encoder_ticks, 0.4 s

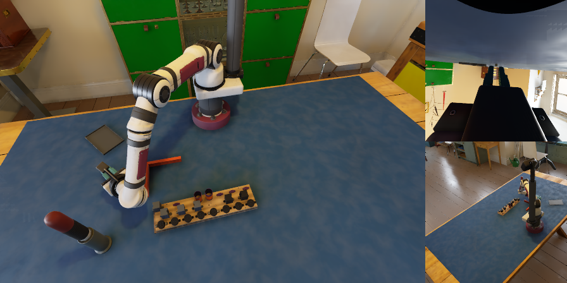R joints 35 75 71 -91 92 -61, 219 -417 19, -70 -57 -42, 63 -77 0, 11. Camera 654 -95 614, -63 9 -77, 18 98 -3
2451,2903,2858,1011,3099,1356,11

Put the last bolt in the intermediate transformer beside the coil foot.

2462,2907,2863,1005,3085,1368,11
